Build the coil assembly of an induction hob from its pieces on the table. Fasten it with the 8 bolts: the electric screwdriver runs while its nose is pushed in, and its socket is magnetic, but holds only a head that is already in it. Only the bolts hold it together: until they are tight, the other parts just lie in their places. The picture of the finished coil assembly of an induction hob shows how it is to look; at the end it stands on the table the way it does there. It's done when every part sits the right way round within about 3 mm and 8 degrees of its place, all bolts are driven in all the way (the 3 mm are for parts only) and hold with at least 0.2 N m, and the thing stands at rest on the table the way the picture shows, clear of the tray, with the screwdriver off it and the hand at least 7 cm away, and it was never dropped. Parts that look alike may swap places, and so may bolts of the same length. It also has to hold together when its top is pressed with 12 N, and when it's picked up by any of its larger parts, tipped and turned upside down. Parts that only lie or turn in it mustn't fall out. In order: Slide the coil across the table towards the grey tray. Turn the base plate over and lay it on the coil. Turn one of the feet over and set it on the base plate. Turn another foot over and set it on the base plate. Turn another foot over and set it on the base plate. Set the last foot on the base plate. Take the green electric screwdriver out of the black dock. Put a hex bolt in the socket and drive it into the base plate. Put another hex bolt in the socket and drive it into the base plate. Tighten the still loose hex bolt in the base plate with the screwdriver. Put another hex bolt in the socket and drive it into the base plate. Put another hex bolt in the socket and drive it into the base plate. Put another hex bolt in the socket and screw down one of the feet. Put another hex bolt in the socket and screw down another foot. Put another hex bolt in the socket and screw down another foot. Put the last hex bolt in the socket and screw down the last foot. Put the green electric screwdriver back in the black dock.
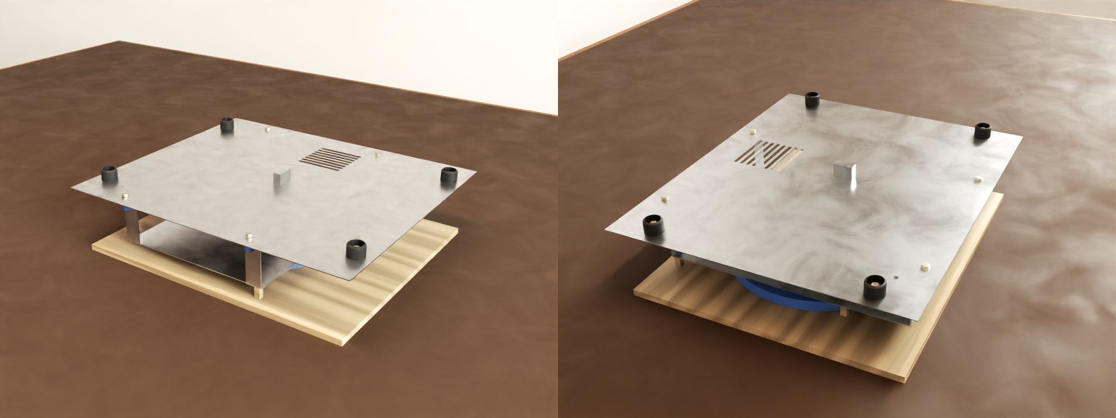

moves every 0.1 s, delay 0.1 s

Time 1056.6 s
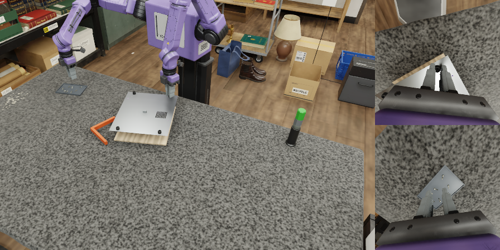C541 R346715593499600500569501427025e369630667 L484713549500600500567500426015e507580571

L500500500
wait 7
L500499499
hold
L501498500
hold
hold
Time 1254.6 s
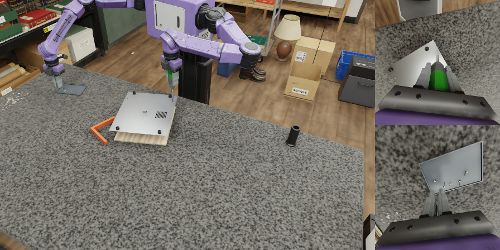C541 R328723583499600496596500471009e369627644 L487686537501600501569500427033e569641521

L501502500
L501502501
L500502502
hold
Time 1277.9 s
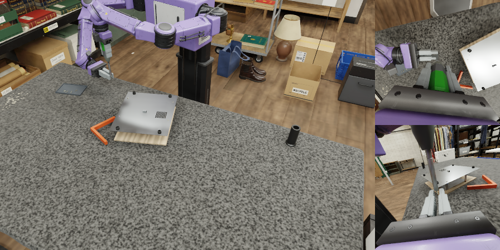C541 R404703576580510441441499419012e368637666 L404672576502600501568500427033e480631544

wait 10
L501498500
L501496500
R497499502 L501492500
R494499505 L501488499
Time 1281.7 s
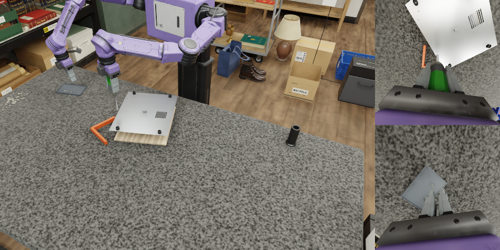C541 R349713581510599501571493430012e370615648 L425677507501600502568500427033e505639523

R496523501 L500503501
R499518501
R501512501
R501508501
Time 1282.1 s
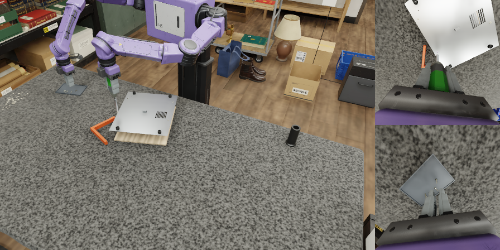C541 R346719580500600500576500435012e370617644 L425678507501600502568500427033e505640523

R501505501
hold
hold
hold
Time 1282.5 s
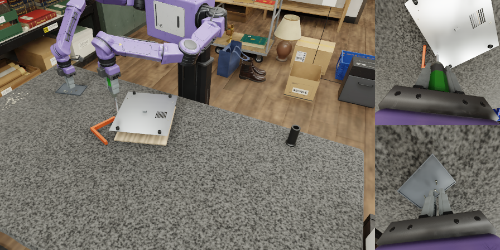C541 R346722580500600500576500435012e370618644 L425678507501600502568500427033e505640523

hold
hold
hold
hold
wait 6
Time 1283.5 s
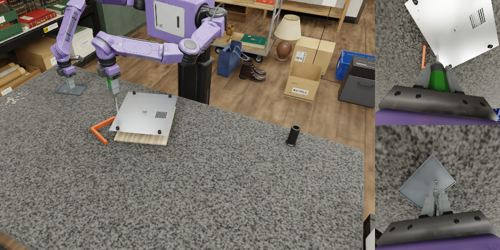C541 R346722580500600500576500435012e370618644 L425678507501600502568500427033e505640523

L501500500
L501502501
L502505502
L502506503
L502506503
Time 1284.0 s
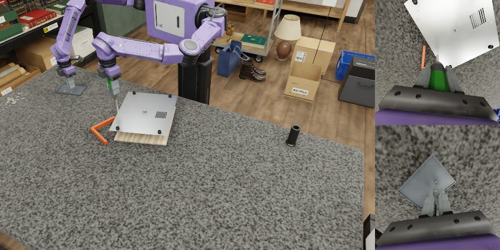C541 R346722580500600500576500435012e370618644 L425680507501600502568500427033e505640523

L501505502
L501505502
L501505501
L501504501
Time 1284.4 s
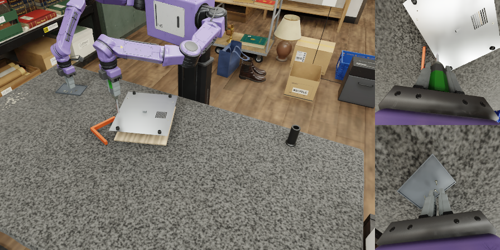C541 R346722580500600500576500435012e370618644 L426682508501600502568500427033e506641523

L501503500
hold
L500501500
L500501500
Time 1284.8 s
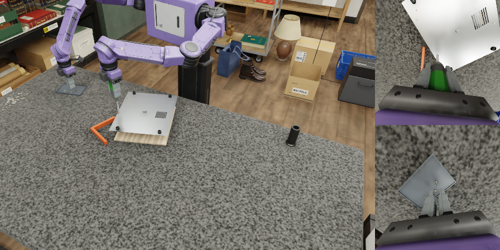C541 R346722580500600500576500435012e370618644 L426683508501600502568500427033e507642523

L500501500
L501501500
L501501500
L501502501
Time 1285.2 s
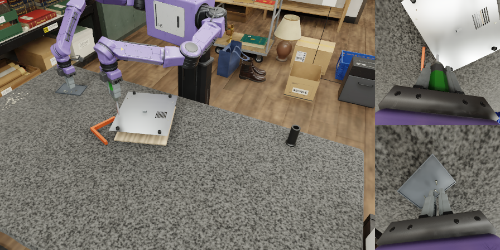C541 R346722580500600500576500435012e370618644 L426684508501600502568501427033e507643523

Le500505501
L501501502
L500500501
L499500501
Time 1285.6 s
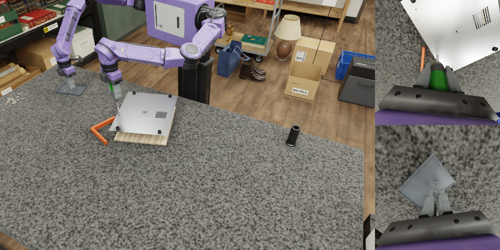C541 R346722580500600500576500435012e370618644 L426685508501600502568501427033e507644523

L499500500
L499499499
L500499499
L501499499
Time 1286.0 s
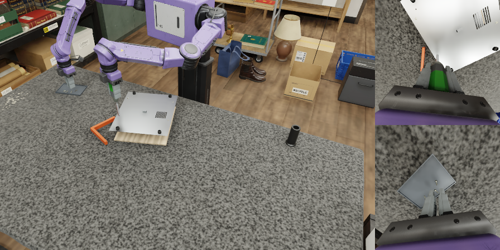C541 R346722580500600500576500435012e370618644 L425686508501600502568500427033e506644523

L502499500
L503499500
L502498501
L501498502
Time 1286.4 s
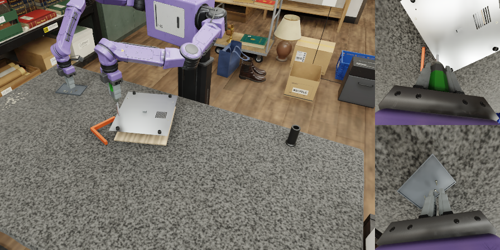C541 R346722580500600500576500435012e370618644 L426686508501600502568501427033e507644523

L500499502
hold
L499499500
hold
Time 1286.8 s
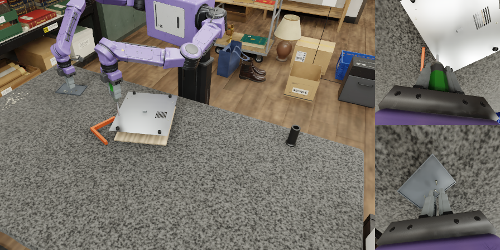C541 R346722580500600500576500435012e370618644 L426686508501600501568500427033e507644523

hold
L501498500
hold
hold
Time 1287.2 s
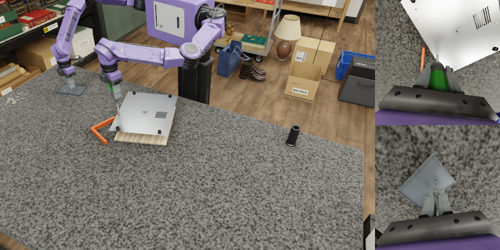C541 R346722580500600500576500435012e370618644 L426685508501600502568500427033e507644523

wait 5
L500499500
L500500500
L500501500
L501502500
L501502500
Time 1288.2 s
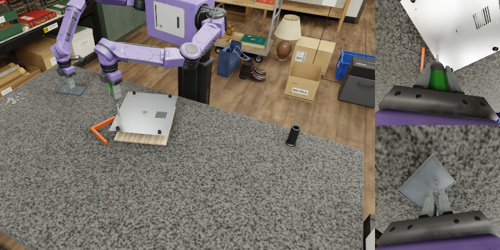C541 R346722580500600500576500435012e370618644 L426686508501600502568500427033e507644523

L501502500
L501503501
hold
L500503501
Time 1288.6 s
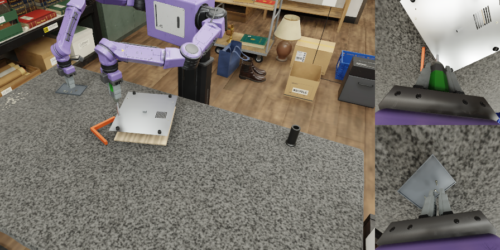C541 R346722581500600500576500435012e370618644 L426686508501600501568501427033e507644523

hold
L499502501
L499502500
L500502499
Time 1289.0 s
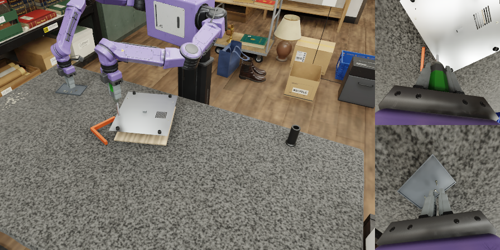C541 R346722581500600500576500435012e370618644 L426686508501600501568500427033e507644523

hold
L502502499
hold
L502503500
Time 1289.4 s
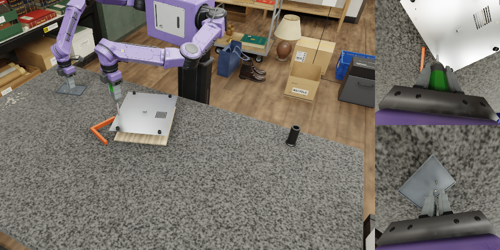C541 R346722581500600500576500435012e370618644 L426686508501600502568501427033e507644523

L501503501
L501503502
L500503502
hold
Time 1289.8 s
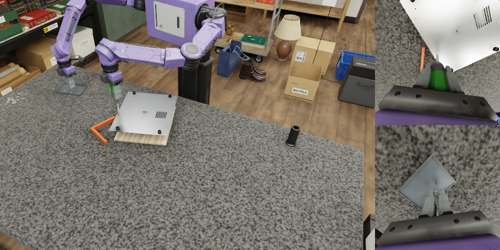C541 R346722581500600500576500435012e370618644 L426686508500600501568500427033e507644523

L499503500
hold
L500503500
hold
